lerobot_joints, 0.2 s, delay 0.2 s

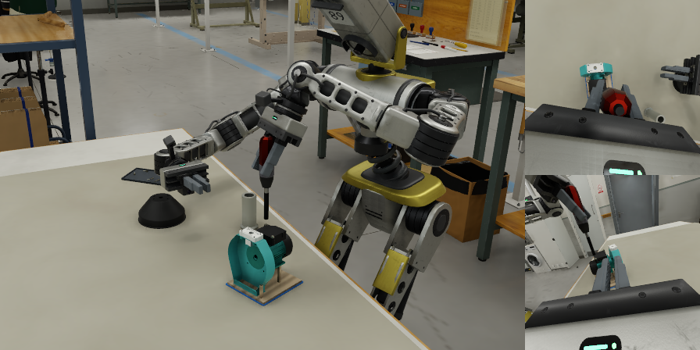R joints 41 39 -40 78 142 -59 93, 527 -107 173, 17 99 3, 99 -17 0, 9. L joints 95 29 -73 105 74 -93 59, 491 59 264, 46 -12 -88, -26 -97 -1, 30. Torso joints 340. Base. Camera 1278 920 724, -62 -68 -38, -74 67 1
{"right_j1.pos": 40.6, "right_j2.pos": 39.1, "right_j3.pos": -40.0, "right_j4.pos": 77.7, "right_j5.pos": 142.0, "right_j6.pos": -59.3, "right_j7.pos": 93.0, "right_grip.pos": 8, "left_j1.pos": 94.6, "left_j2.pos": 28.8, "left_j3.pos": -73.5, "left_j4.pos": 104.8, "left_j5.pos": 73.7, "left_j6.pos": -93.1, "left_j7.pos": 58.6, "left_grip.pos": 27, "t1.pos": 340.0, "forward.pos": 0.0, "left.pos": 0.0, "turn_left.pos": 0.0}

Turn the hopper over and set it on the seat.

{"right_j1.pos": 40.5, "right_j2.pos": 39.1, "right_j3.pos": -40.0, "right_j4.pos": 77.7, "right_j5.pos": 142.0, "right_j6.pos": -59.3, "right_j7.pos": 92.9, "right_grip.pos": 9, "left_j1.pos": 95.0, "left_j2.pos": 28.6, "left_j3.pos": -73.2, "left_j4.pos": 104.6, "left_j5.pos": 74.0, "left_j6.pos": -93.4, "left_j7.pos": 58.5, "left_grip.pos": 0, "t1.pos": 340.2, "forward.pos": -0.1, "left.pos": 0.0, "turn_left.pos": 0.0}
